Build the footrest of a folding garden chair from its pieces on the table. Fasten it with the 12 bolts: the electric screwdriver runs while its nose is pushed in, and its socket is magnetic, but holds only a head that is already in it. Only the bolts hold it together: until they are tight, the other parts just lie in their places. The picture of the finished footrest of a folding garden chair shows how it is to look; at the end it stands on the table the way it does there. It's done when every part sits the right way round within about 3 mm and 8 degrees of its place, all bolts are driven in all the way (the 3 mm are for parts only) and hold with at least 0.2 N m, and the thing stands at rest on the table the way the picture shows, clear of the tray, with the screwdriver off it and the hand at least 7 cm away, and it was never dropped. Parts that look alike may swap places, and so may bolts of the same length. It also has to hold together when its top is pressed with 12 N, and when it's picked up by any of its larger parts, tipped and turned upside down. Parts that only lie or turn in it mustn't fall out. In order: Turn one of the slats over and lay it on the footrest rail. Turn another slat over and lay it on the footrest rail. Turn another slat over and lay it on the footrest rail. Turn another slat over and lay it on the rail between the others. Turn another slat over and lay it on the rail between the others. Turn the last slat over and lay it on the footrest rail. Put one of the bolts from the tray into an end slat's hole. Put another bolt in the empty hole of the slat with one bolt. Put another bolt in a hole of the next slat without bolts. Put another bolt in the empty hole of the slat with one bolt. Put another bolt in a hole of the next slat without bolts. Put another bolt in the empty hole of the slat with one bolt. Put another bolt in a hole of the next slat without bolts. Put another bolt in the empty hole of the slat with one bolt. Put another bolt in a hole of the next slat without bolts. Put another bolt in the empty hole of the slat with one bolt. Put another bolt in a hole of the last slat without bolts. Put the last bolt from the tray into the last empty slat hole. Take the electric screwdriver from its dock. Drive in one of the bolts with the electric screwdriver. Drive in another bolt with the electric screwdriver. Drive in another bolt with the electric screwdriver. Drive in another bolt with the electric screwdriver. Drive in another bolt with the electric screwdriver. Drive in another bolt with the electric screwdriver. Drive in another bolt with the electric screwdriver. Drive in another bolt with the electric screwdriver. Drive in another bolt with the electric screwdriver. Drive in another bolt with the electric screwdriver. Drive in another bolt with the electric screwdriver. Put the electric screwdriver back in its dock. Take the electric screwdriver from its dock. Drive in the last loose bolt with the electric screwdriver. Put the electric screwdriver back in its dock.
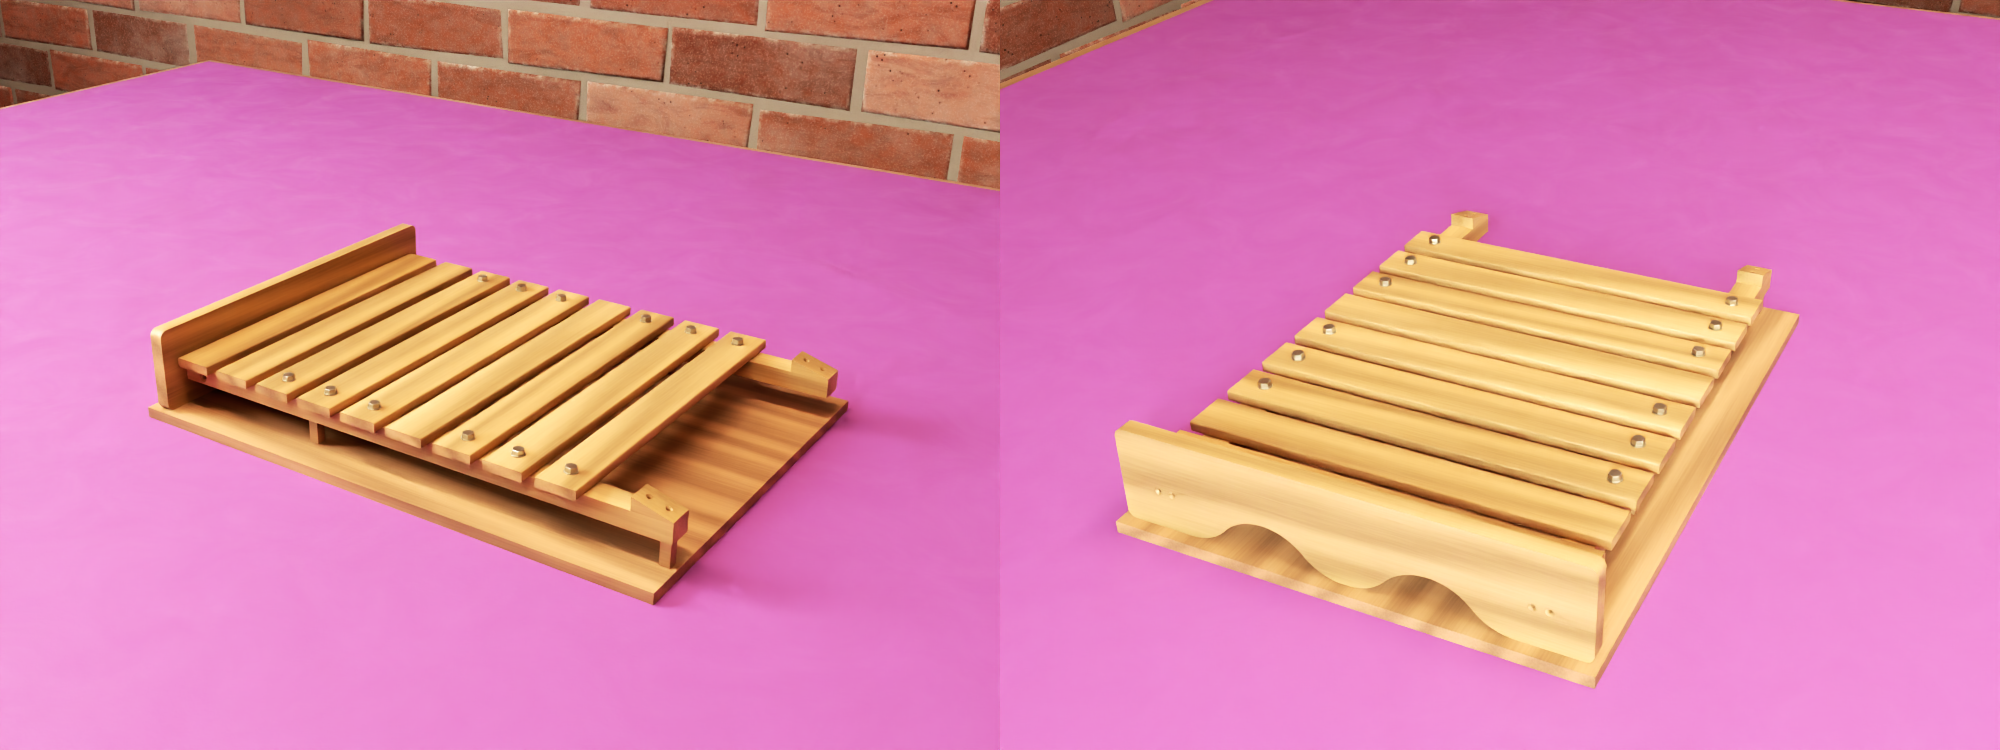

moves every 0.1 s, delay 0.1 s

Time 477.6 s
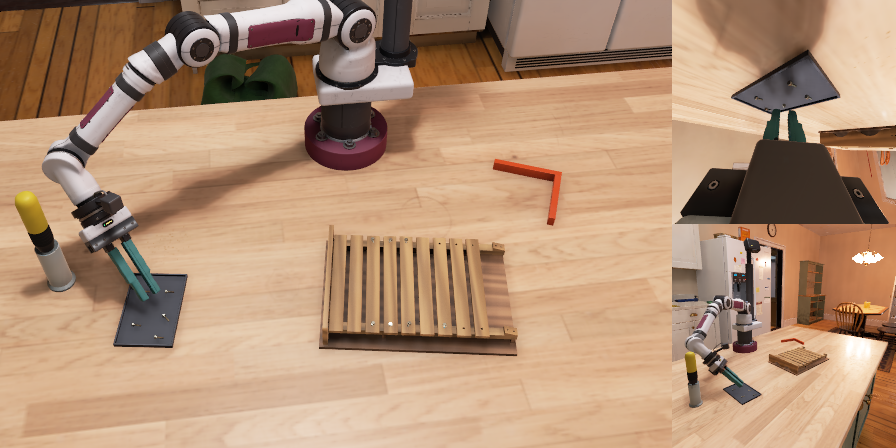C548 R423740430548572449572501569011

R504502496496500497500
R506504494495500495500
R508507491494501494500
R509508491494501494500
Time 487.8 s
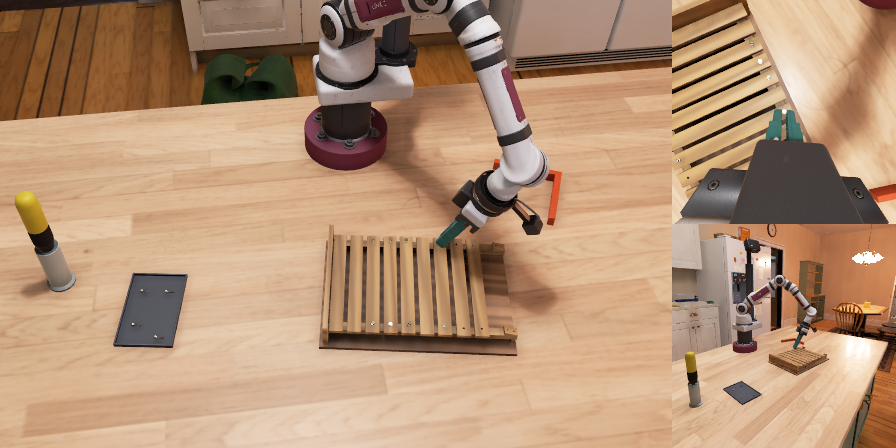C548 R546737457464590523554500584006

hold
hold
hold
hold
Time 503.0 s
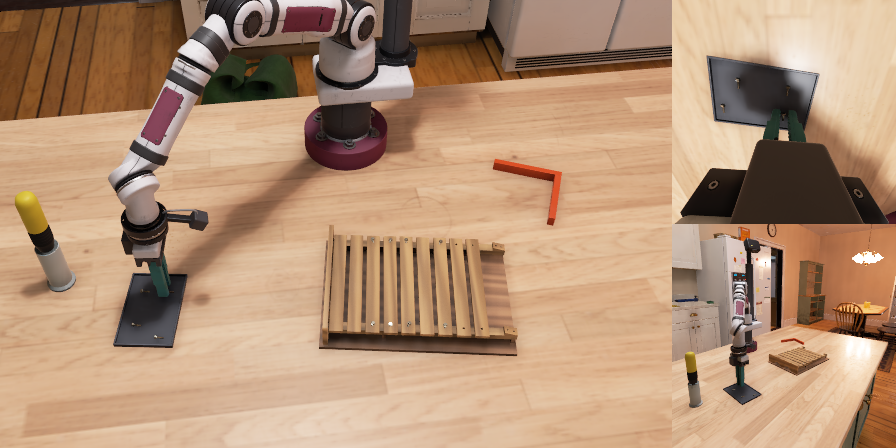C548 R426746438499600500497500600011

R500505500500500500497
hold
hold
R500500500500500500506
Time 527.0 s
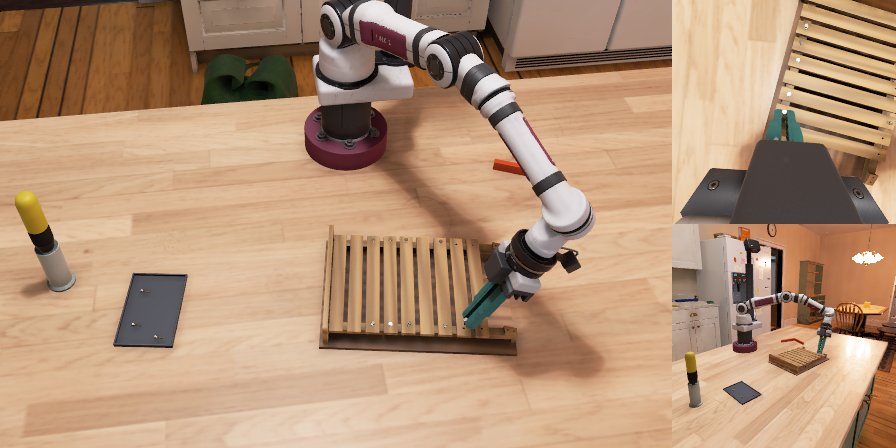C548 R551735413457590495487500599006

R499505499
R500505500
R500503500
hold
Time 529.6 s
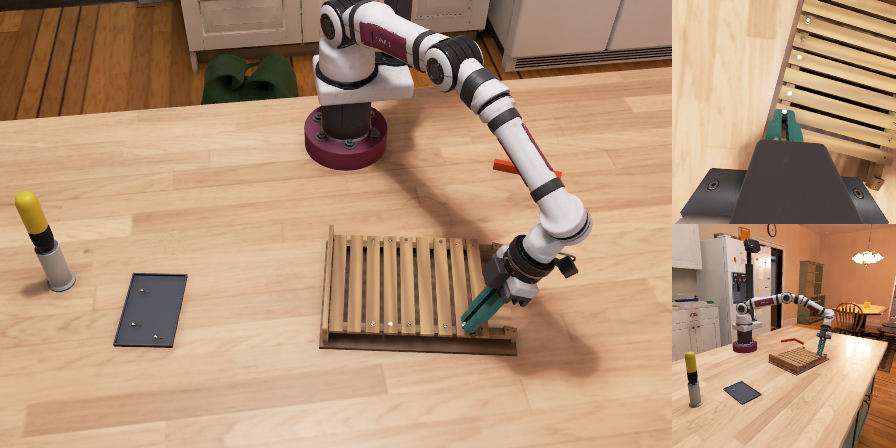C548 R550738413457590495487500599006

hold
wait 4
R500500500500500500505
hold
hold
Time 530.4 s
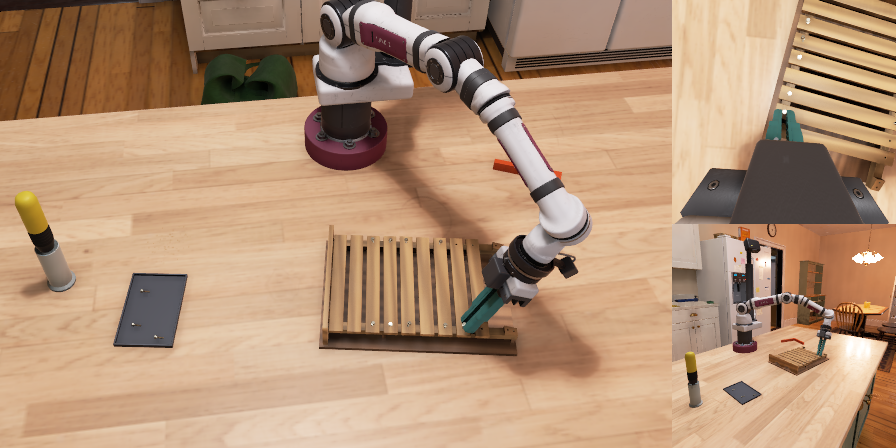C548 R550738413457590495487500599006

hold
hold
R500499500
R500497500
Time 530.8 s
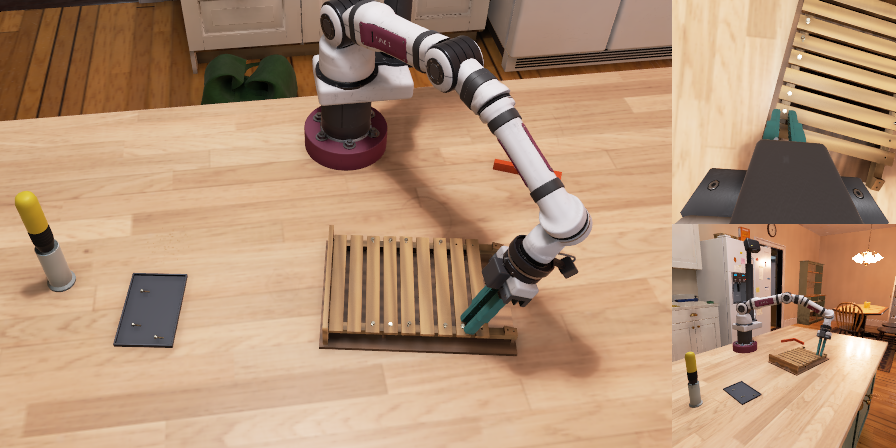C548 R550738413457590495487500599011

R500494500
R501491500
R502490500
R502490500
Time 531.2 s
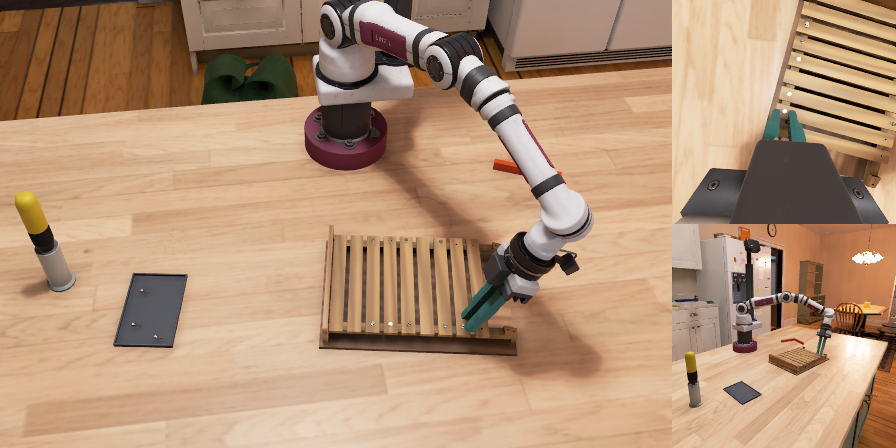C548 R551736413457590495487500599011

R502494500
hold
R500500500
hold
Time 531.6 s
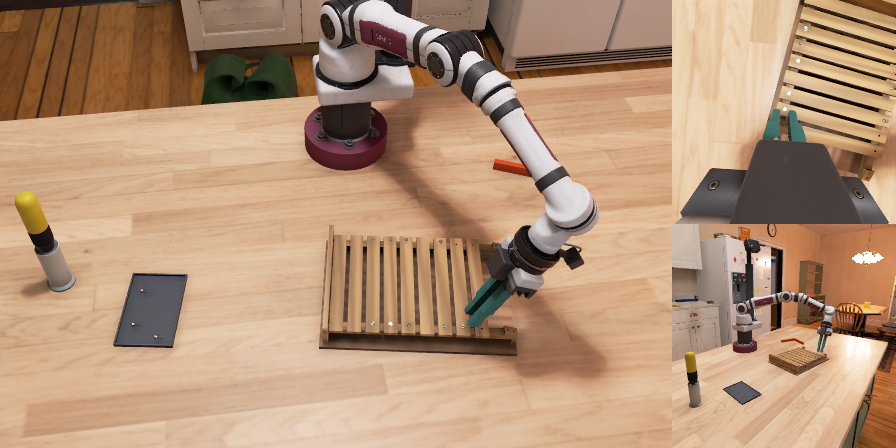C548 R551733413457590495487500599011

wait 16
R497499501
R493498502
R485497503
R477495503500500499500
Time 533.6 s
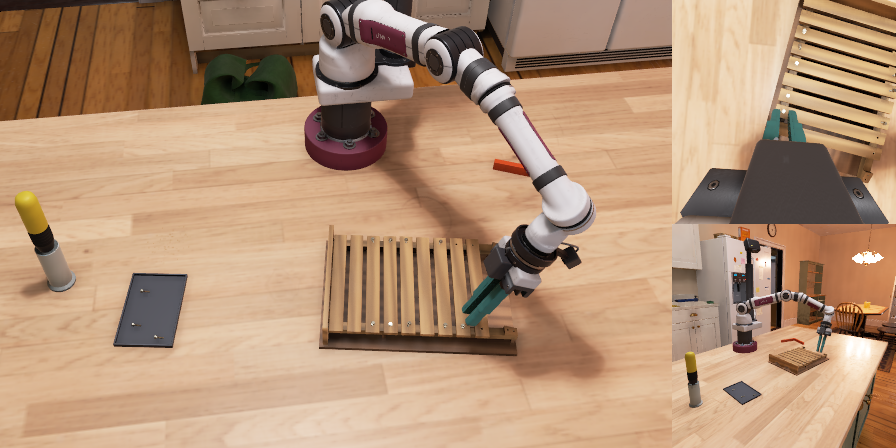C548 R550733413457590495487500599011

R468493505500501498500
R460491506500501497500
R453491507501501497500
R449492509501501496500
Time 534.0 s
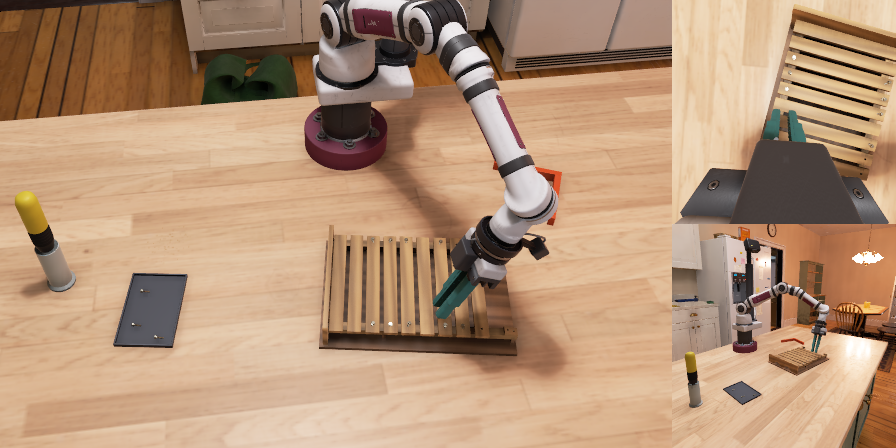C548 R536730415460592494488501599011

R449493510501502495500
R449494509501502495500
R449495508501502496500
R450495508501501496500
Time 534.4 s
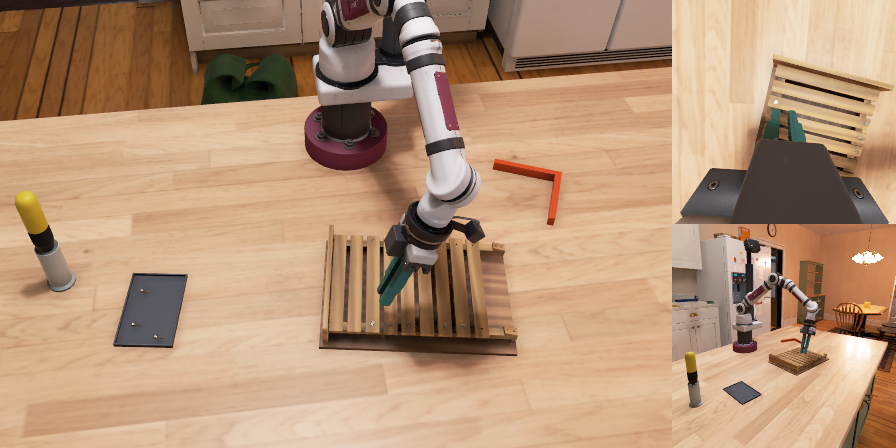C548 R514727419468595496490501599011

R449495509501501496500
R447494509501502496500
R447495509501502496500
R448497509501501496500
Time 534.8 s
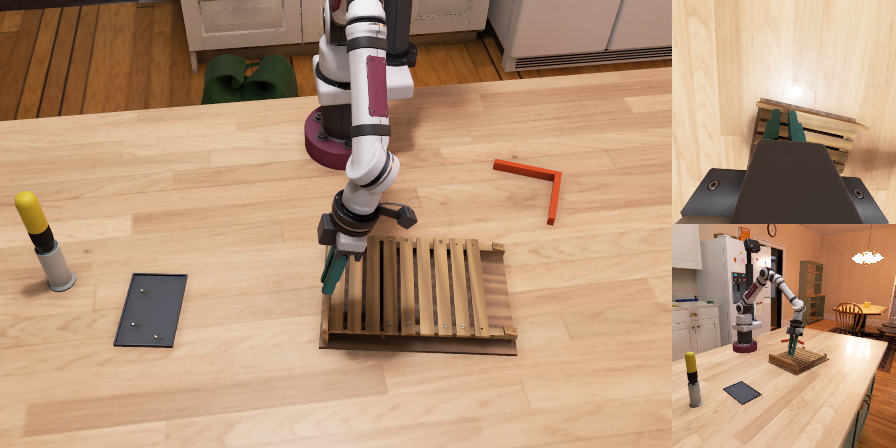C548 R492725424475597497492501600011

R449498509501501496500
R448499508501501496500
R448499508501501496500
R449499508501502495500
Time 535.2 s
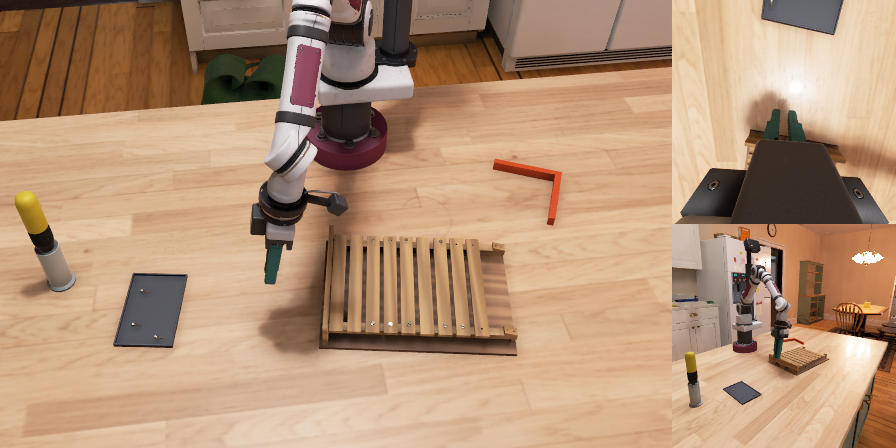C548 R470724428482598498494501600011

R449500508500502495500
R449502509500501496500
R450503509501501496500
R450503509501501496500
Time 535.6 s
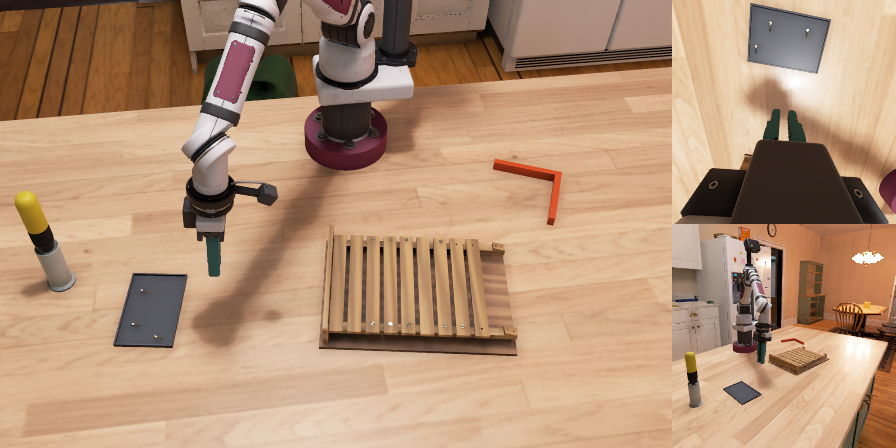C548 R448724432491600499496501600011

R450506508500501497500
R451510507500501497500
R458515505500501498500
R466518504
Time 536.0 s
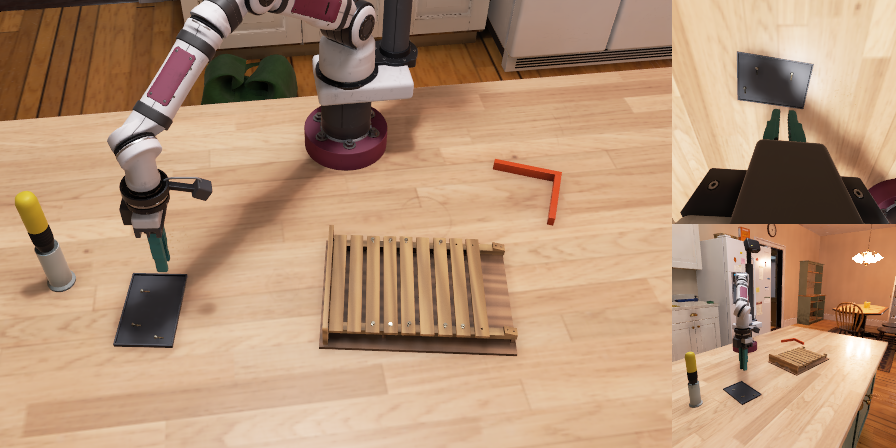C548 R427727436498600500498500600011

R476520503500500500500
R484520502
R492516501
R496511501
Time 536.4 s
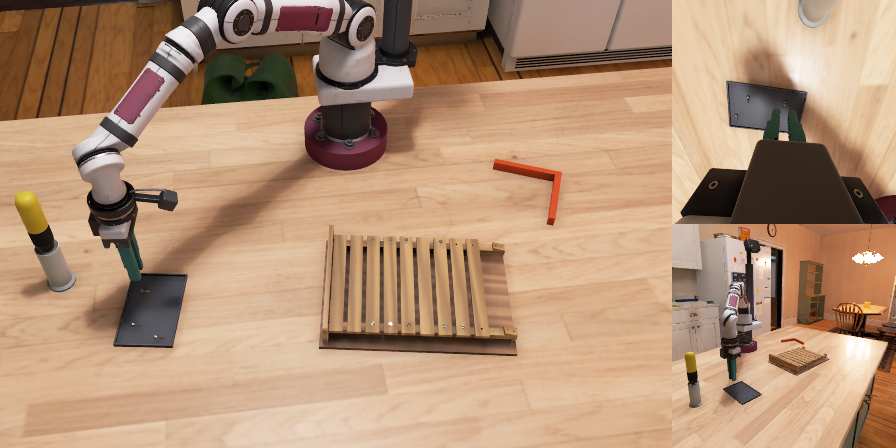C548 R416735438499600500498500600011

R498506500
hold
hold
R500500500
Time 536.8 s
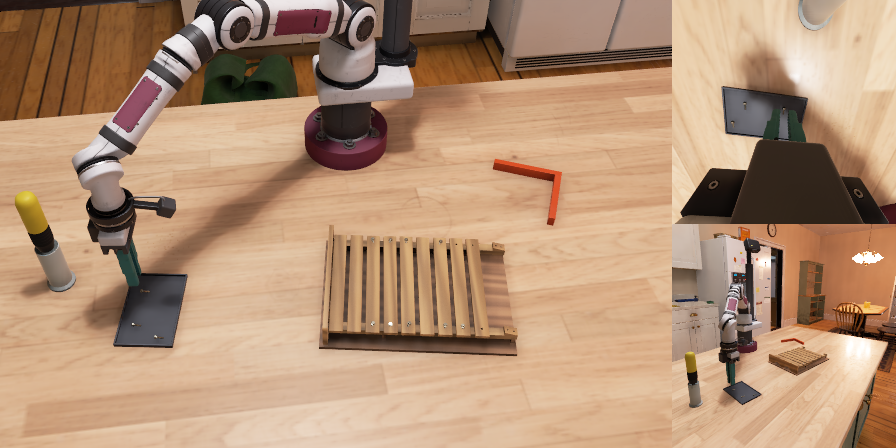C548 R415738438499600500498500600011

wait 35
R500503500
R500506500
R501511501
R502516501
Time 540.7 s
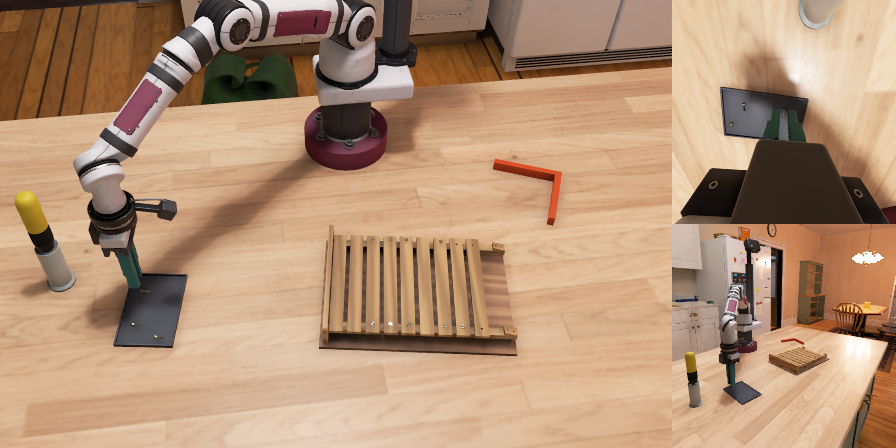C548 R415740438499600500498500600011

R502516500
R501513500
R500509500
R500506500500500500497
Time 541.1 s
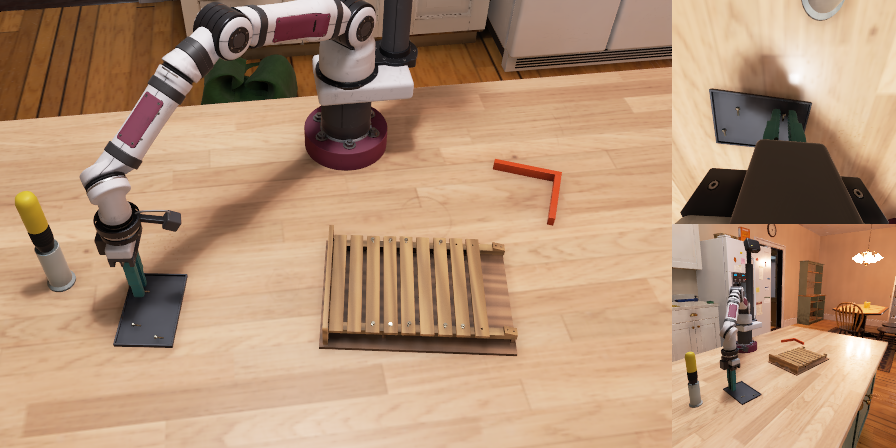C548 R416747438499600500498500600011

R500503500500500500506
R500501500
R500501500500500500497
hold
